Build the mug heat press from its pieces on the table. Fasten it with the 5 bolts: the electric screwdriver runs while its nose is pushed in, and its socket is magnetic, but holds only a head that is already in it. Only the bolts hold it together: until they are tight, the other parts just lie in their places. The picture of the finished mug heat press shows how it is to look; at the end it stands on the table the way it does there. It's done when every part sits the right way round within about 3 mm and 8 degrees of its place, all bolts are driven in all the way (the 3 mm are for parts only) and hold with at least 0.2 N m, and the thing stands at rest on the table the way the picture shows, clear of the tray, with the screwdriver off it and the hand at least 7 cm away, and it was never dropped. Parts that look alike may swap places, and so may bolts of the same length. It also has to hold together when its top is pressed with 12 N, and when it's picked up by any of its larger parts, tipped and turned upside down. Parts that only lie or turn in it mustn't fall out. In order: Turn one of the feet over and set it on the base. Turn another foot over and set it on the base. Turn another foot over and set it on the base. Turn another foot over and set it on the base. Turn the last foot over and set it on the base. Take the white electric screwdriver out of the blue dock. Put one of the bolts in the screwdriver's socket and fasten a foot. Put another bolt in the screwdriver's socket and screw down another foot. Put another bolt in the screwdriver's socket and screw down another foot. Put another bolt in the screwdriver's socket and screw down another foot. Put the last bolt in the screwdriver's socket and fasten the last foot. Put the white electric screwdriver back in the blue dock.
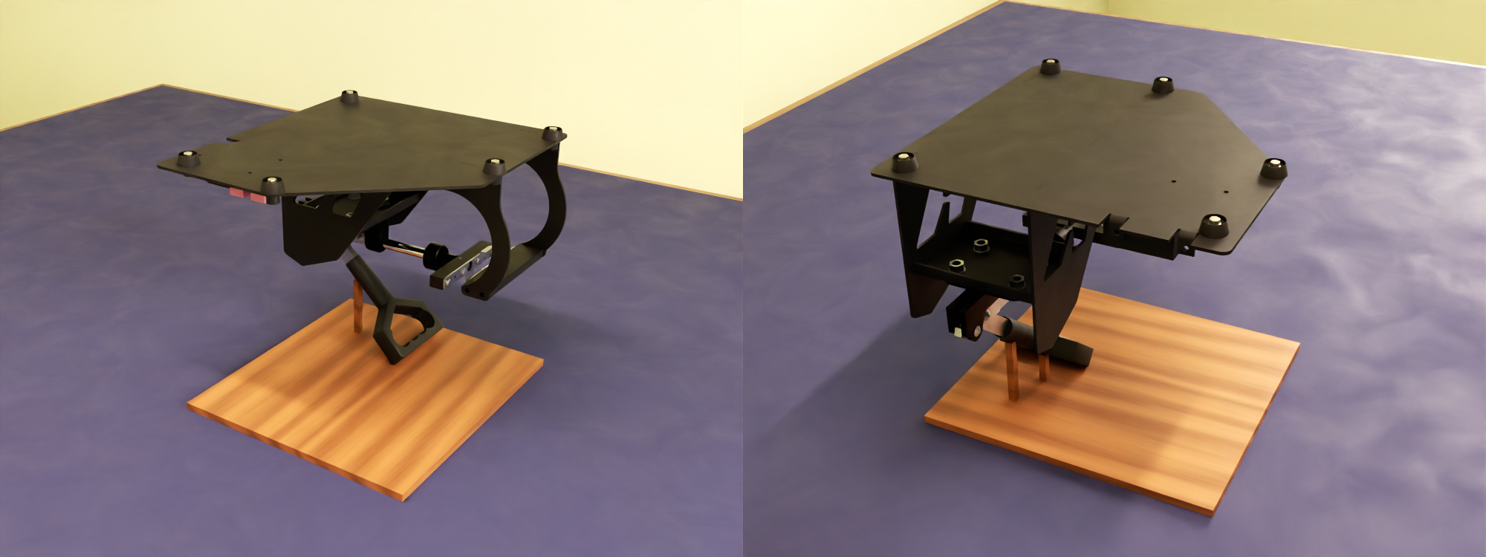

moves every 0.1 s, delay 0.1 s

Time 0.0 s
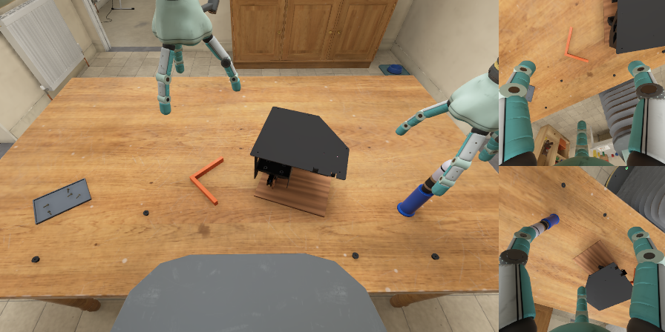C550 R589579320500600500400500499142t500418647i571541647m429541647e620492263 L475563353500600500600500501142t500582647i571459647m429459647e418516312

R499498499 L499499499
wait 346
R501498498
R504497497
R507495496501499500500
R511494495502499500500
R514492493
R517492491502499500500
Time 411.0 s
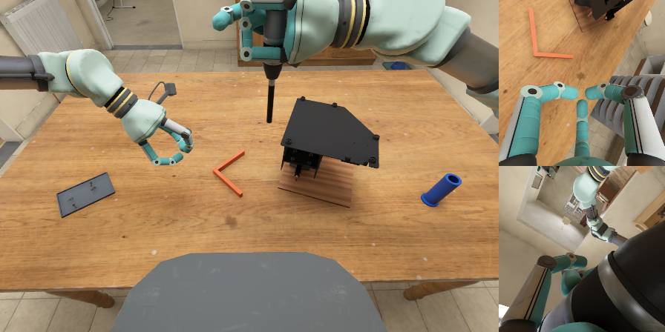C551 R485528333400501500500509400002t500500636i494497583m513484581e608552309 L458601344561579490577439481013t500514632i513493632m487493633e382529299

R487495491i515521437m466519440 L435507497505504514500
R495497494i516521440m465518441 L435507497505504514500e481509479
Rm468517438e497500502 L435506497505504514500
Rm465518440e498501501 L434507497504504514500e484508481
Ri515522437m466519440 L432506497504505514500e485509481
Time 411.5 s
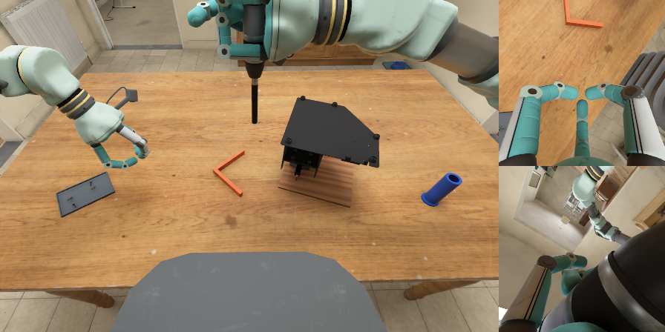C551 R480526331400501500500509400002t500500636i494497583m513484581e604546312 L430605343544590493586456473013t500514632i513493632m487493633e373532289

R501499498501499499500i517522439m465518441e499502501 L430508497503505514500
Ri515522437m466517440 L429507497503504513500e487511482
Rm465518440 L430507497503504513500
Ri517522440 L432510496503504513500
Ri514521438m465518441 L433511497503504512500e491511488
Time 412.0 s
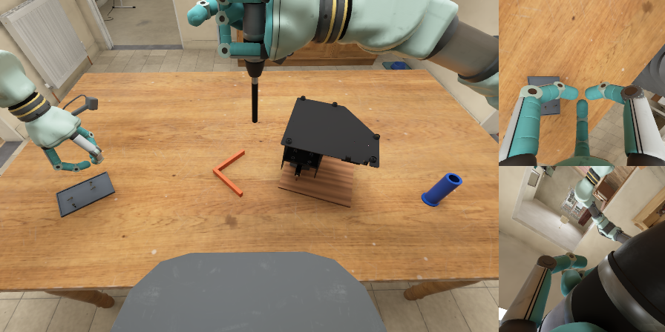C551 R480526331400501499501510400002t500500636i494497583m513484581e604546312 L401609343527596496590473466013t500514632i513493632m487493633e366535280

R501498499m466517440 L434512497503504512500
Rm465518440 L434516497502504511500
Ri517522439 L436523497502504511500
Rm467517438 L442532496502503510500
Rm466519440 L458544497502503510500
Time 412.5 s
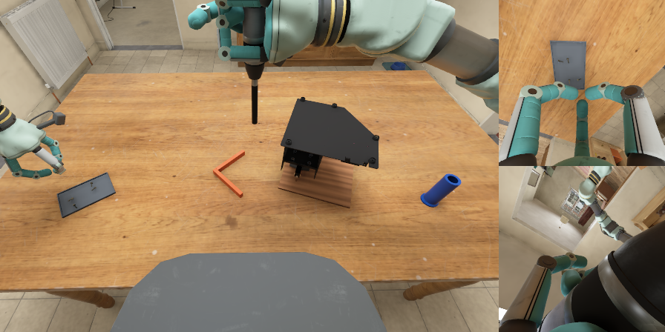C551 R480527331400501499501510401002t500500636i494497583m513484581e604547312 L373617342512599498591488460013t500514632i513493632m487493633e363540275

Ri516521440m467518440 L475553497502503509500
Ri514521438m465518440 L489557498502503507500
Ri516521440m467517438 L497554499501502505500
Ri514521438m466519440 L501542499501501503500
Rm467518440 L502528499
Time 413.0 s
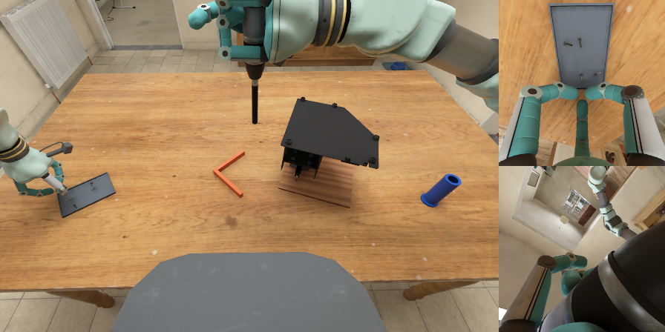C551 R481527331400501499501510401002t500500636i494497583m513484581e604547312 L364639342502600499590498457013t500514632i513493632m487493633e363549277

Rm467517441 L501514499
Ri517522439m465518440 L501505499
Rm467517438
Ri517522440m467518440
Ri516522439m466519440
Ri516521440m465518440
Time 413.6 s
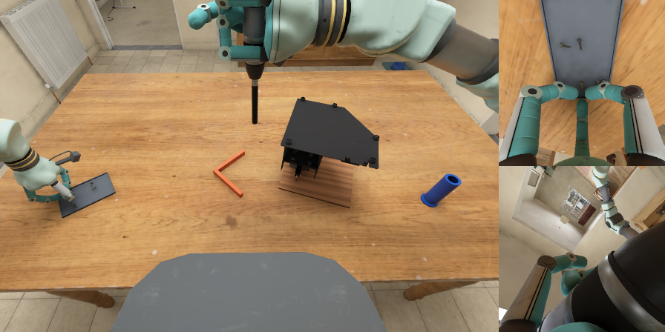C551 R481527331400501499501510401002t500500636i494497583m513484581e604547312 L364645342501600500590499456013t500514632i513493632m487493633e364552279

Rm468517438
Ri514521438m467518440
Ri516521440m466519440
Ri517522439m465518440
Ri515522437m466519440
Ri517522439m465518440
Ri515522437m467517438
Rm466518441
Ri517522440m465518440
Ri514521438
Ri516521440m467517438
Ri514521438m466518441
Ri516521440m467517438
Ri517522439m466517440
Ri515522437m465518440
Ri517522439m467517438
Ri515522437m467518440
Ri517522439m466519440
Ri515522437m465518440
Ri517522439m468517438
Ri515522437m465518440
Ri517522439m466519440
Ri515522437m465518441
Ri517522439m466517440 L501499499
Ri515522437m465518440 L501501499500499500500
Ri517522439 L502502500
Ri515522437m467517438 L502503500500498500500
Ri517522439m466519440 L502504500500498501500
Ri515522437m467518440 L501505499500498501500
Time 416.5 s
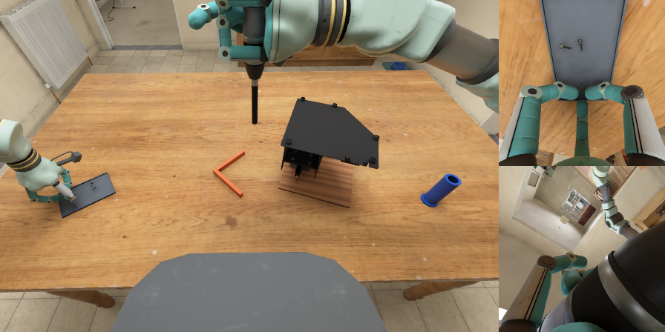C551 R481527331400501499501510401002t500500636i494497583m513484581e604547312 L364646342501600500591499458013t500514632i513493632m487493633e365553280

Rm466517441 L501505499501498501500
Ri517522440m465518440 L500504499501498500500
Ri516521440m467517438 L500504499501498500500
Ri514521438m467518440 L500504499
Ri516521440m466519440 L501504499500499500500
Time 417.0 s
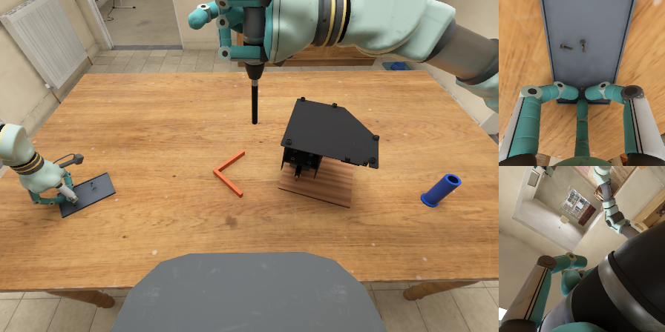C551 R480527331400501499501510401002t500500636i494497583m513484581e604547312 L364649342500600500592500460013t500514632i513493632m487493633e365554280

Ri514521438m465518440 L501504499
Ri516521440m468517438 L501503499
Ri514521438m465518440 L501498499
Ri516521440m466519440
Ri514521438m465518441
